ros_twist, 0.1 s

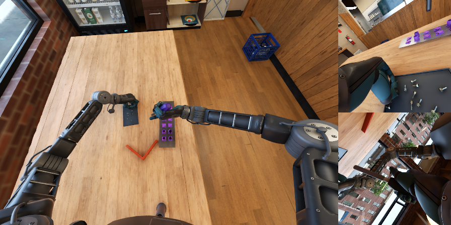R 473 113 238, 55 81 18, -83 53 17, 0, tips 65 95 79, 21 34 78, 5 29 68, -11 35 70. L 552 289 -1, -1 -11 -99, -67 73 -7, 0, tips 18 -39 106, 19 -52 108, 6 -44 69, -10 -41 61. Base. Head 7 66. Camera 220 7 702, 41 5 -91, 12 -99 0

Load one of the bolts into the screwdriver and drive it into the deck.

right_twist: {linear: {x: 0.000, y: 0.000, z: 0.000}, angular: {x: 0.00, y: 0.00, z: 0.00}}
right_gripper: {position: 0.000}
right_thumb: {thumb_x: 0.000, thumb_y: 0.000, thumb_z: 0.000}
right_index: {index_x: 0.000, index_y: 0.000, index_z: 0.000}
right_middle: {middle_x: 0.000, middle_y: 0.000, middle_z: 0.000}
right_ring: {ring_x: 0.000, ring_y: 0.000, ring_z: 0.000}
left_twist: {linear: {x: 0.000, y: 0.000, z: 0.000}, angular: {x: 0.00, y: 0.00, z: 0.00}}
left_gripper: {position: 0.000}
left_thumb: {thumb_x: 0.000, thumb_y: 0.000, thumb_z: 0.000}
left_index: {index_x: 0.000, index_y: 0.000, index_z: 0.000}
left_middle: {middle_x: 0.000, middle_y: 0.000, middle_z: -0.010}
left_ring: {ring_x: 0.000, ring_y: 0.000, ring_z: 0.000}
cmd_vel: {linear: {x: 0.000, y: 0.000}, angular: {z: 0.00}}
head: {pan: 0.00, tilt: 0.00}
